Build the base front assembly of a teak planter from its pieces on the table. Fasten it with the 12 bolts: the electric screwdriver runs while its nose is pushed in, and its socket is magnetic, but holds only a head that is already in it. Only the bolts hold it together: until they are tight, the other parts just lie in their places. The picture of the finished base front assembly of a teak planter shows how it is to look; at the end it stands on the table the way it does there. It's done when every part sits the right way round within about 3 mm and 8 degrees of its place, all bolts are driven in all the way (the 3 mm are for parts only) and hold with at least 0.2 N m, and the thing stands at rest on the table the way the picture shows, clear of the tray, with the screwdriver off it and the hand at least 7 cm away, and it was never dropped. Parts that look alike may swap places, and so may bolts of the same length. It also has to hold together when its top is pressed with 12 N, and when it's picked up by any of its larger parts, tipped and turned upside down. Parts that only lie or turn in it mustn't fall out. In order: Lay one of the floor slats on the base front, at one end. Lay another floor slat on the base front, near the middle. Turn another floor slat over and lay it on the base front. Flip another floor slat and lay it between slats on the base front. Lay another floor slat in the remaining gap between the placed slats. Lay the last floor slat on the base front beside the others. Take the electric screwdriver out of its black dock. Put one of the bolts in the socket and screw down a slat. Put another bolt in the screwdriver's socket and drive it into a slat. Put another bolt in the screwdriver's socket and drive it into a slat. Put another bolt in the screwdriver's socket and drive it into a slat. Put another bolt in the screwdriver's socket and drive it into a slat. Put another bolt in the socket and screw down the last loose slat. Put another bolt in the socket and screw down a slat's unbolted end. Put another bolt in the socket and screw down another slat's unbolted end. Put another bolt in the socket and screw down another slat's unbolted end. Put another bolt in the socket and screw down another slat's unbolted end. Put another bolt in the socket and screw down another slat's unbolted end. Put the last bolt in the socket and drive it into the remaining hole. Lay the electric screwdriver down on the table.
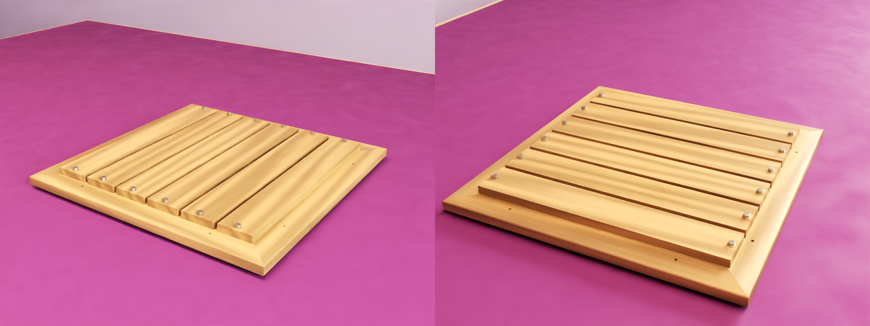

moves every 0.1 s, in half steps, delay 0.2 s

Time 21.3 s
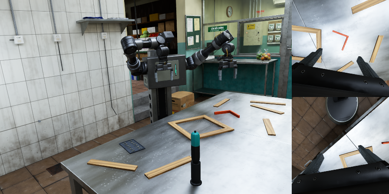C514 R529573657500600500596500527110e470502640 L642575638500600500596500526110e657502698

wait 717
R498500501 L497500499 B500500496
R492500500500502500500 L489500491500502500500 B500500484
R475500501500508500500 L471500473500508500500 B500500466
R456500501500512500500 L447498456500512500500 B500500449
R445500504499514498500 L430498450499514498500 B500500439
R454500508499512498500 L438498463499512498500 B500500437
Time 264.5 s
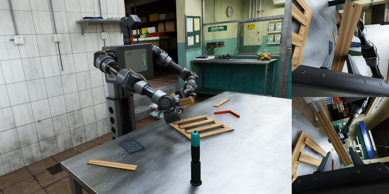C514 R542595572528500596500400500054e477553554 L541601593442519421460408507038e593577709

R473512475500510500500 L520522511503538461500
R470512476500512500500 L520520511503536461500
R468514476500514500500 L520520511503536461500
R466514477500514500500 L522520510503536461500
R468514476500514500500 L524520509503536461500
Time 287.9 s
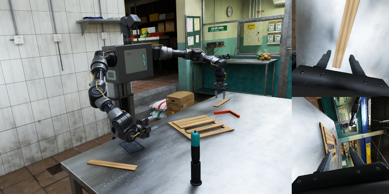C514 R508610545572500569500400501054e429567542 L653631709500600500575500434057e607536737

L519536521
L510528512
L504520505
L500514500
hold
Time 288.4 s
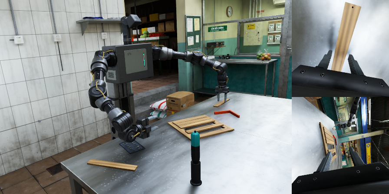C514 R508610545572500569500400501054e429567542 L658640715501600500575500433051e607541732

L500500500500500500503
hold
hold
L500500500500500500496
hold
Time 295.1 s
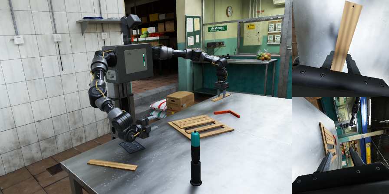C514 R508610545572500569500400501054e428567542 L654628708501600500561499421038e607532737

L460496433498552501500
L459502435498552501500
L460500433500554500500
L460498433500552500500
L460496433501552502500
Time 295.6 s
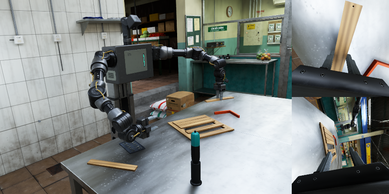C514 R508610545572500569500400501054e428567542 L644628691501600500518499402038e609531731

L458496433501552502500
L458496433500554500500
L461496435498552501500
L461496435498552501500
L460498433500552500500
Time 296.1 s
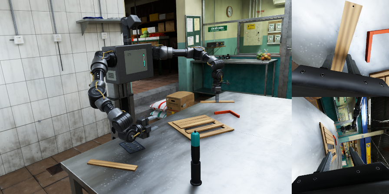C514 R508610545572500569500400500054e428567542 L635627675500600500476500403038e610530723

L458498433500552500500
L459498435500552500500
L459498435500552500500
L461498435500552500500
L461498435498552501500e493490437
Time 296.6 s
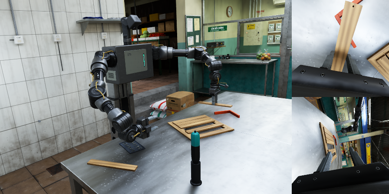C514 R508610545572500569500400500054e428567542 L625626658500600499434499425038e610529710

Re501500502 L461498435498552501500
L460498433500552500500
L461498435500552500500
L462494430500552500500
L460498433500552500500
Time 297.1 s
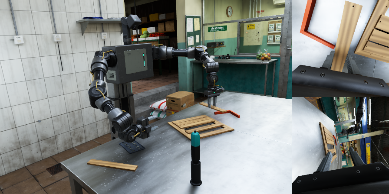C514 R508610545572500569500400500054e428567542 L614626640499600500406499467038e607528691

L458498433500554500500
L458496433498552501500
L458496433497552499500e471488434
Re498502501 L459498435497552499500
L459500435500552500500
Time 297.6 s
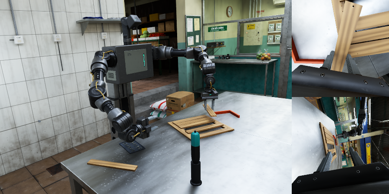C514 R508610545572500569500400500054e428567542 L604626624499600500400499509038e602527678

L461502435500552500500
L462494430500552500500e453486431
Re501498502 L458498433500552500500
L461496435499552498500
L458496433497552499500
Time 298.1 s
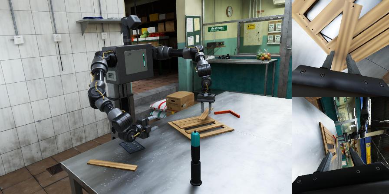C514 R508611545572500569500400501054e428569542 L593626605499600500418499557038e590525657

L459502435498552501500
L462500437498550501500
L466502444500544500500
L472512456500536500500
L482522470499524498500
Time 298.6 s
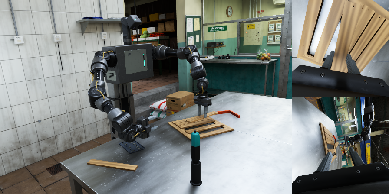C514 R508610545572500569500400500054e428567542 L583625588499600499452500588038e574525642

L491532486
L497532497
L501518502498500501500
hold
hold
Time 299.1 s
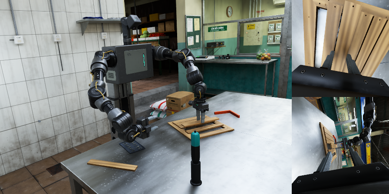C514 R508610545572500569500400500054e428567542 L580631583499600500465500594038e568531638

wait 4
L500500500
hold
L500500500
hold
hold
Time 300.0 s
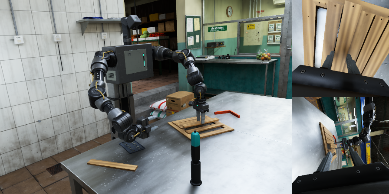C514 R508610545572500569500400500054e428567542 L580632583499600499465501594038e569531638

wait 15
L500502500
L499510503
L497518503
L498518501
L500516500e491522497
Re501500502 L500514500
L498512501
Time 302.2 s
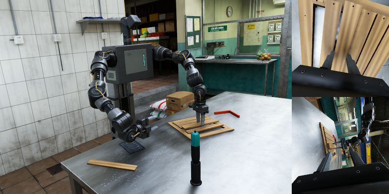C514 R508610545572500569500400500054e429567542 L580635583499600499465500594038e568534637

L500508500
hold
hold
L500500500499502498500
hold
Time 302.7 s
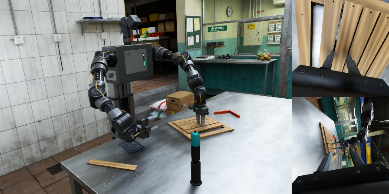C514 R507610545572500569500400500054e428567542 L580637583499600499465500594038e567536637

L500502500500500500500
hold
hold
hold
hold
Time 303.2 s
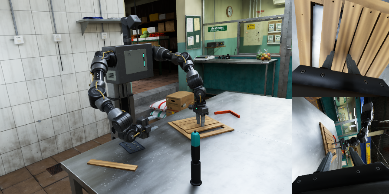C514 R508610545572500569500400500054e428567542 L580637583499600500465500594038e567536637

hold
hold
hold
hold
hold
hold
hold
L500502500500500500514
L500502500500500500507
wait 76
R494502495497500503500 L501498502
R487506485489498505500 L501494502
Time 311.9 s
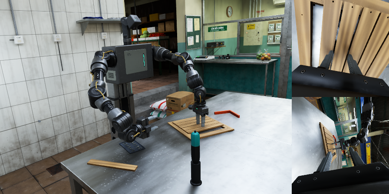C514 R507610545572500569500400500054e428567542 L580637583500600500466500594045e566537637

R474512470479494513500 L502486499
R462516459470492520504 L500480500
R449522444460490527500 L500474500
R437528432451488532500 L500470500
R430530423447486533500 L501468504
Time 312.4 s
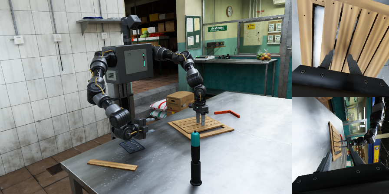C514 R500614537567524570513403521058e427557537 L580633583500600500465500594045e568533638

R427528420446484535500 L504468507
R427528418444484536500 L507470515
R428526417446486535500 L508472520
R426526416447486537503 L510474526
R425524414445484538500 L511476530
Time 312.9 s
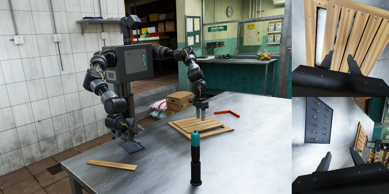C514 R483621518547567557531427560058e428542533 L581626585500600499465500594045e572527640

R425524414444484536500 L513480534
R428522415446486535496 L513484534
R433518420449488532500 L511486528
R445514429454488529497 L509490522
R456512447467490523500 L507492517
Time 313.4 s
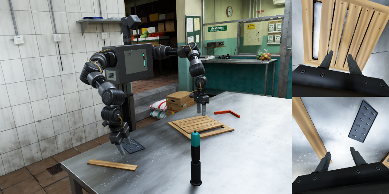C514 R463627494513598518537478590057e426532531 L584621593500600499465500594045e582520648

R470508463476494516500 L506494513
R486504481486496509500 L502496508
R494500494
hold
hold
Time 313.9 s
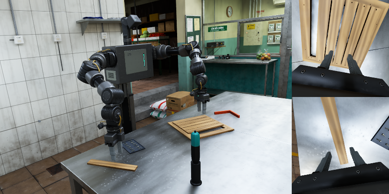C514 R456629486501600500534500594058e424531531 L585619596499600499465500594045e584518650

hold
hold
R500500500
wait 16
R496504501500500500497
R485514507500500500507
R474528510500500500490
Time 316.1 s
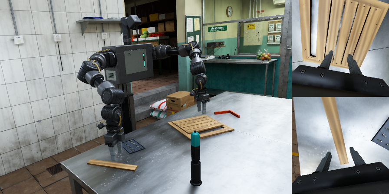C514 R456629486501600500534500594058e424531531 L585619596499600500465500594045e584518650

R464538513500500500496
R464542511501500502495e478514503
R474538510
R485528505
R492520502
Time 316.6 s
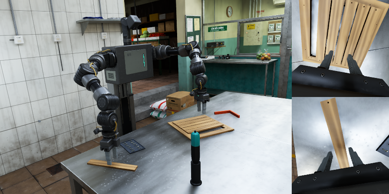C514 R448638488500600500534500594050e419535531 L585619596499600500465500594045e584519650

R496516501
hold
hold
hold
R500500500
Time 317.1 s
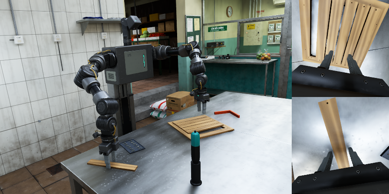C514 R447641489500600500534500594050e419537531 L585619596499600500465500594045e584519651

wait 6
R500498500500500500494
hold
hold
R501500502500500500494
hold
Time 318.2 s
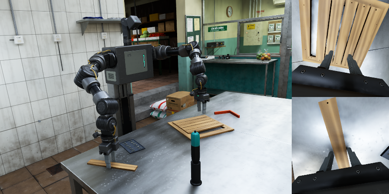C514 R447641489500600500534500594044e419537531 L585619596499600500465500594045e584519650

R500500500500500500494
hold
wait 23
R500496500
R500480500
R501462502
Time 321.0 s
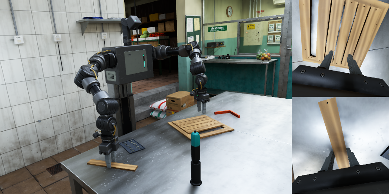C514 R447641489500600500534500594038e419537531 L585619596499600500465500594045e584519650

R506442505
R514436510
R526446523500498500500
R540462534500496500500
R545480536500496500500
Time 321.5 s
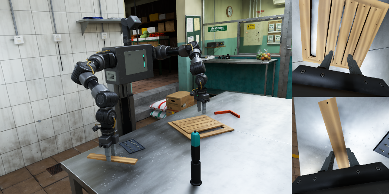C514 R449630490500600500534500594038e414529531 L585619596499600500465500594045e584519650

R545490538500496500500
R557492549500494500500e520490498
R571490560502492499500
R579488568502492499500
R583486571500492500500
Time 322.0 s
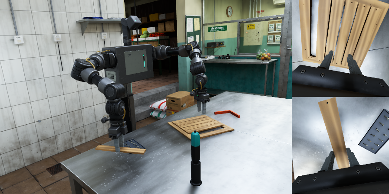C514 R462625501500600499529501596038e418526531 L585619596499600500465500594045e584519651

R583486573500492500500
R585486572500492500500e559490503
R586488574502492499500 Le500498500
R585486572500492500500
R582484569499492498500
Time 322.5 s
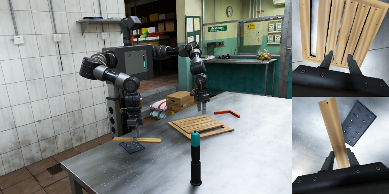C514 R483622519500600499523501597038e432525531 L585620596499600500465500594045e584520651

R574492565500492500500
R559490549502494499500
R542492533
R519496515
hold
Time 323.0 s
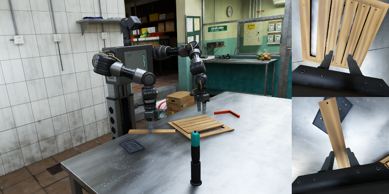C514 R501619534500600500517500599038e447524534 L585619596499600500465500594045e584519650

R500500500
hold
hold
hold
hold
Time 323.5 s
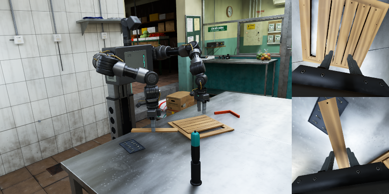C514 R503619536501600500517500599038e448524534 L585619596499600500465500594045e584519650

B500500502
R508498504498498501500 L505500509500498500500 B500500511
R526498511498494501500 L516500524500494500500 B500500526
R552498520500490500500 L531500545500490500500 B500500541
R565498528500488500500 L537502560498488501500 B500500553
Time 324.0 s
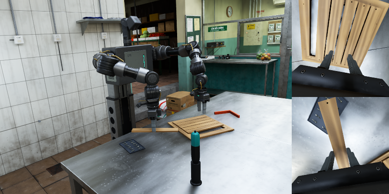C514 R507619537501600500514500599038e455524535 L587619599500600500463500593045e587519657

R562498531498488501500 L534502563498488501500 B500500563
R551498530498488501500 L524498557500490500500 B500500571
R537498526500490500500 L512496546500492500500 B500500573
R522498518 L505498530500494500500 B500500573
R509500508 L502500512 B500500570
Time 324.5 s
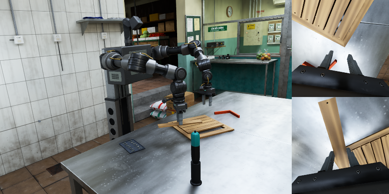C514 R551619560500600500481500598038e502525547 L607619645500600499436501576045e595517702

R497500499 L499500498 B500500564
R488500487499502498500 L497500482500504500500 B500500555
R475500474499506498500 L495498464500506500500 B500500543
R467500460500510500500 L494498447500510500500 B500500529
R457500448502512499500 L495498435502512499500 B500500514
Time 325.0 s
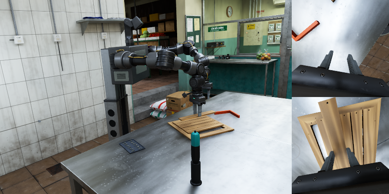C514 R577619587501600500459501591038e529525559 L612620682500600499419501559045e587517730

R453500443502512499500e457492448 L497500430502512499500
R457500450502512499500 L496500434500512500500
R471500467500508500500 L497498455500508500500
R485502486 L497502482500504500500
R495496497499502503500 L503500495
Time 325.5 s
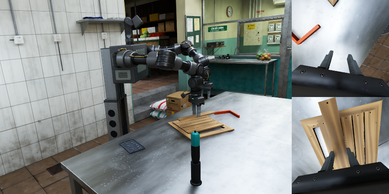C514 R571619579501600501465500594038e523524550 L611619672500600499423500564045e584518718

L502500499
R500498500500500500500
hold
L500498500
hold
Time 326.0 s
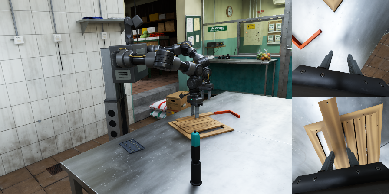C514 R570619578501600500466500594038e522524549 L611619670500600499424500565045e584518717

L501500502
hold
hold
hold
hold
